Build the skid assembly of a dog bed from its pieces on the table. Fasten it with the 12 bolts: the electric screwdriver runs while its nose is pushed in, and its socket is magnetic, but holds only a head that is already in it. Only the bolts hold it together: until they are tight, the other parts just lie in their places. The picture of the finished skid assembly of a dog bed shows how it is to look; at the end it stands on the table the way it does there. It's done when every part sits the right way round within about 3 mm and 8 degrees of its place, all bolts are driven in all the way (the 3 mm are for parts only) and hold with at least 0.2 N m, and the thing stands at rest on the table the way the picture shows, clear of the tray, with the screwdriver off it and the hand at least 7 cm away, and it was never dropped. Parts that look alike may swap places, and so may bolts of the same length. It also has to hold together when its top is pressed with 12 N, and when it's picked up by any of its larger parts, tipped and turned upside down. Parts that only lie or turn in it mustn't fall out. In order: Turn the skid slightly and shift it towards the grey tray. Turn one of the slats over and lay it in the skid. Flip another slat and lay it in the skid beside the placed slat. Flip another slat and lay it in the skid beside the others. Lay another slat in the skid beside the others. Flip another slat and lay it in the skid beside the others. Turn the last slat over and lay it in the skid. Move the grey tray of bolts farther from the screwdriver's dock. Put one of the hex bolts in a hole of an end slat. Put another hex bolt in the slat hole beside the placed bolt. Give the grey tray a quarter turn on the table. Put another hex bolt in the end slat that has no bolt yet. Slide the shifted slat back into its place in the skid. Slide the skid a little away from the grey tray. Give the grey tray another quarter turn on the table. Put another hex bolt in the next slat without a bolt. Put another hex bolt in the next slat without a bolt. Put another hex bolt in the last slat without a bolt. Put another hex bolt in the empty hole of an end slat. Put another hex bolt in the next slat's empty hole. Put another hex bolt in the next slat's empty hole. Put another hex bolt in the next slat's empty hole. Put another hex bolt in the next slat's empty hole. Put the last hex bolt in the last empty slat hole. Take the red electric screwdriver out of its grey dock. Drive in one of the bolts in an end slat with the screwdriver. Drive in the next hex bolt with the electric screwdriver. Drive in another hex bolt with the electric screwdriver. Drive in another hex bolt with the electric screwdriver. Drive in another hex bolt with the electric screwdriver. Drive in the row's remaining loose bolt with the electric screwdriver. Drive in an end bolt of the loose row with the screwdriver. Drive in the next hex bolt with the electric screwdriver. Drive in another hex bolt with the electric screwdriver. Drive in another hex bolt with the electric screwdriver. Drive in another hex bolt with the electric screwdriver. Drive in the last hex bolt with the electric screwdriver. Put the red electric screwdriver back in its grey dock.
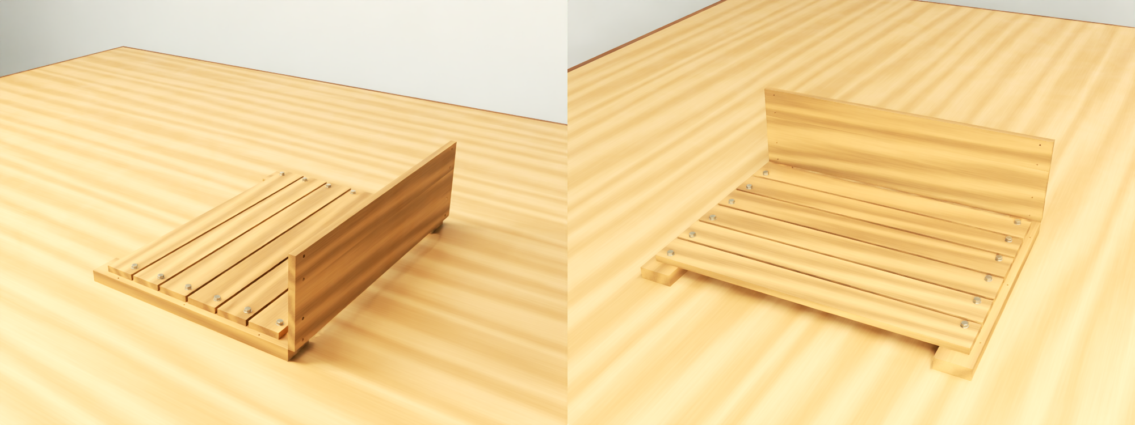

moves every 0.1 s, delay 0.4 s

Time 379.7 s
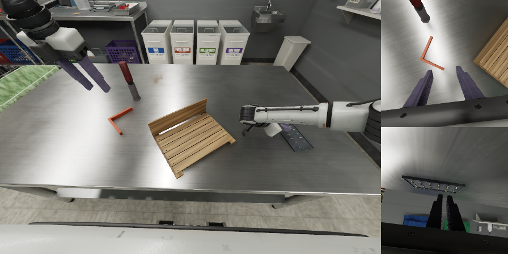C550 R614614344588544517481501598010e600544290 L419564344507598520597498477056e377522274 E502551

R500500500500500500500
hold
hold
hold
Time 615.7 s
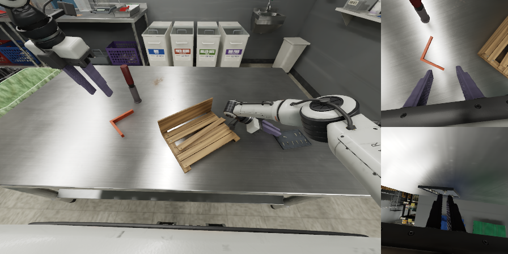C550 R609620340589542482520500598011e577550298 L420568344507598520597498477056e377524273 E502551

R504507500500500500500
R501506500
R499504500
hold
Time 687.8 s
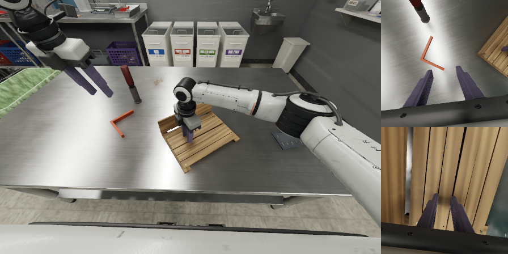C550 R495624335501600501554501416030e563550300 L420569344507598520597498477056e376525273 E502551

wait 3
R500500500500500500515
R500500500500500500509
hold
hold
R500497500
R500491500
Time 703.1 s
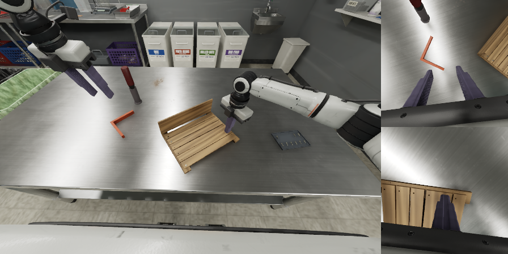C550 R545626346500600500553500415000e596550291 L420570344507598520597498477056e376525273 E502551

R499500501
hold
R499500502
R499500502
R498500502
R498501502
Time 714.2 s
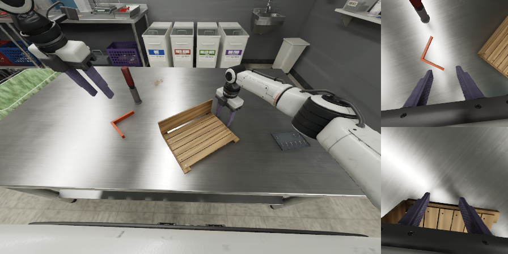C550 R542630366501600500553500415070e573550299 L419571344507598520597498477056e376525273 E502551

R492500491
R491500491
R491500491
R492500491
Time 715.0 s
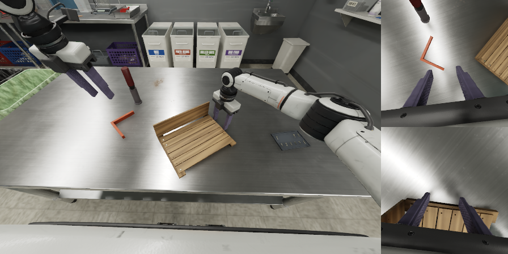C550 R538629361501600501553500415070e578551298 L419571344507598520597498477056e376525273 E502551

R497501498
R499501500
R500497502
R502492504
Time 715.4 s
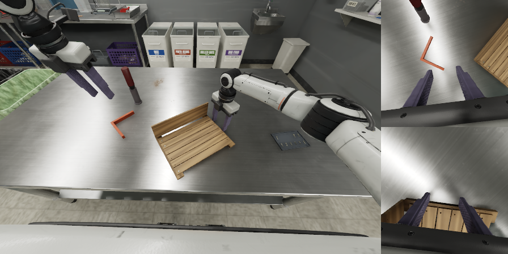C550 R537630359501600500553500415070e578551298 L419570344507598520597498477056e376525273 E502551

R503484504
R503478503
R502474503
R501473502
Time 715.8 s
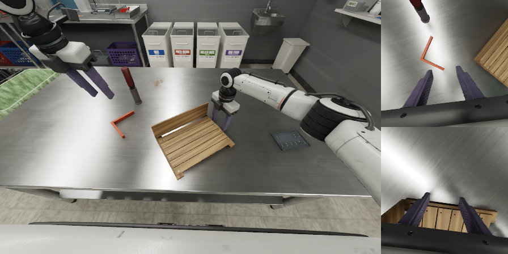C550 R537628360500600500553500415070e578550298 L420571344507598520597498477056e376525273 E502551

R501476502e501485503
R501484501
R501491500
R500496500
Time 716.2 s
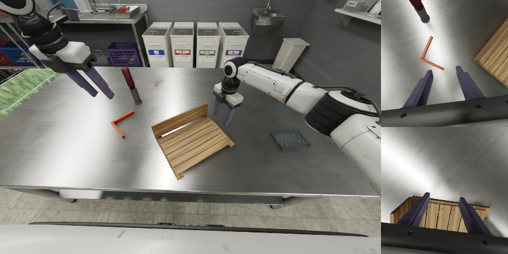C550 R538617361500600500553500415070e579545299 L420571344507598520597498477056e376525273 E502551

hold
hold
hold
hold
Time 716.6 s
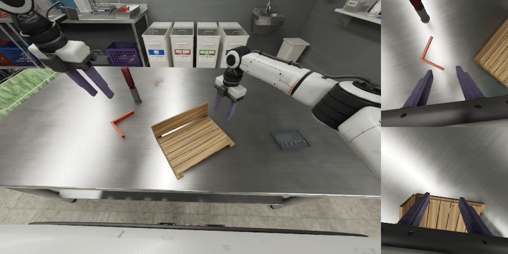C550 R538612362500600500553500415070e580542299 L420570344507598520597498477056e376525273 E502551

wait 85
R501500500500500500540
R505496499500501500540
R511492497500502500540
R522489494500504500540
R531488491499505500522
R540490488499506500500
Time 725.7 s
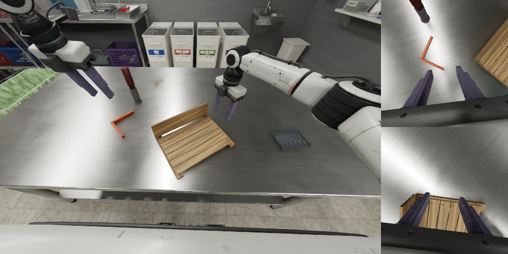C550 R539612361500600500553500415070e580542299 L420570344507598520597498477056e376525273 E502551

R546493486500507500500
R549497486500507500500e538497480
R549500486499507500500
R548501486499506500500
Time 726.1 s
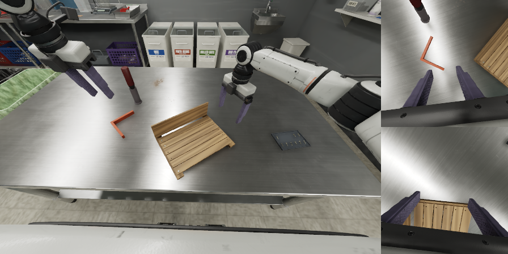C550 R549607358500600499548499412116e592540295 L420570344507598520597498477056e376525273 E502551

R548502485500506500500
R549505485500506500500
R549506486499506500500e523498477
R549507487499507500500
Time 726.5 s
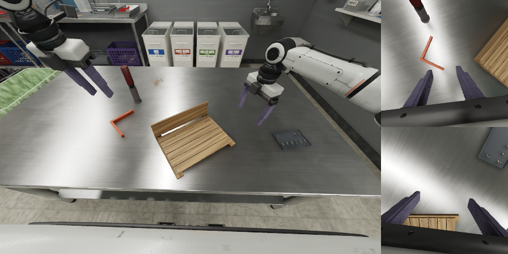C550 R571604352500600500538500408116e608538285 L420569344507598520597498477056e376525273 E502551

R548508487500507500500
R547511486500506500500
R546513486500506499500
R541516488500506499500
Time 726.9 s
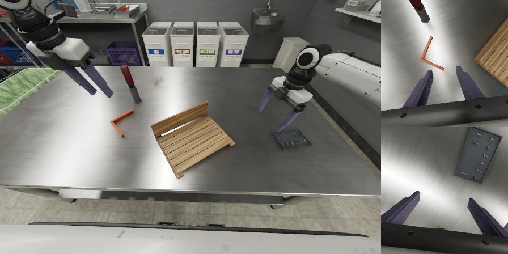C550 R593606346500600499529499404116e619538274 L420569344507598520597498477056e376525273 E502551

R535518489500505500500
R525516492
R515512496500501499500e501499497
R506506498500501499500
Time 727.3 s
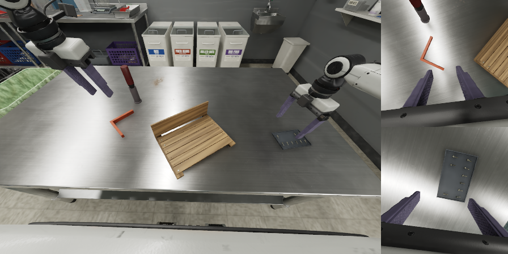C550 R613611340500600500520500402116e625540265 L420568344507598520597498477056e376525273 E502551

R501502500
hold
hold
R500499500
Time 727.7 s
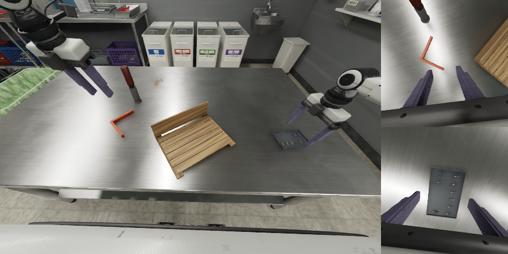C550 R623619337500600500516500401116e626542263 L420570344507598520597498477056e376525273 E502551

hold
hold
hold
hold
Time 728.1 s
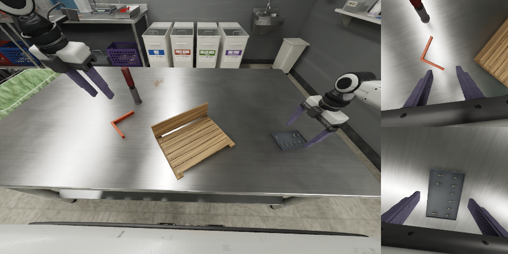C550 R623620337500600500516500401116e626543263 L419570344507598520597498477056e376525273 E502551

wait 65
R500501500
R499503500
R497506500
R496511500
R496515500
R498517500
R499517500
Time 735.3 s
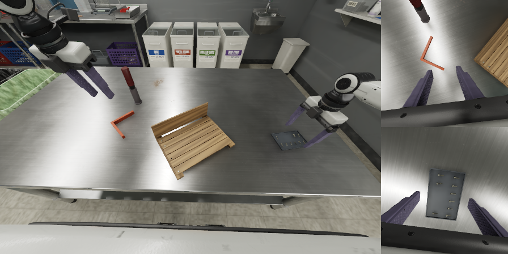C550 R623621337500600500516500401116e626543263 L420570344507598520597498477056e376525273 E502551

R500513500
R500509500
R500504500500499500500
hold
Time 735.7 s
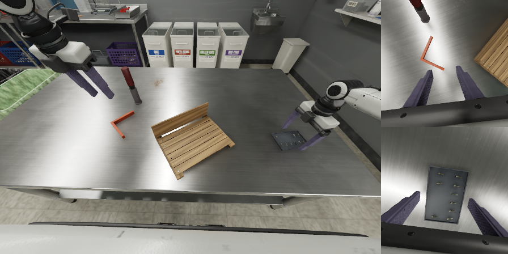C550 R621628337500600499516499401116e625546264 L420570344507598520597498477056e376525273 E502551

hold
R500500500500500500460
R500500500500500500460
R500500500500500500460
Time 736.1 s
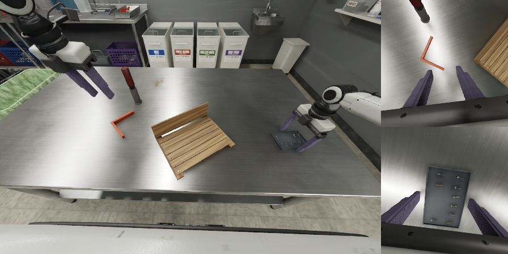C550 R621631337500600499516499401116e625547264 L420570344507598520597498477056e376525273 E502551

hold
R500500500500500500460
R499500501500500500490
R499500501500500500490
R499500501500500500490
hold
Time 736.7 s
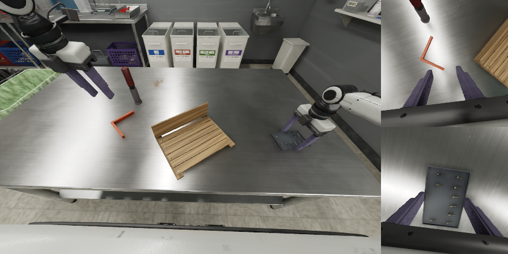C550 R621631337501600499516499401095e625547264 L419570344507598520597498477056e376525273 E502551

hold
hold
hold
hold
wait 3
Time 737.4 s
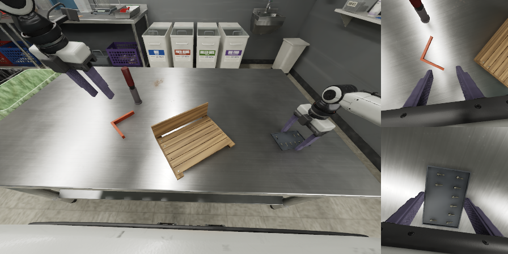C550 R621631337501600499516499401096e625547264 L420570344507598520597498477056e376525273 E502551

hold
hold
hold
hold
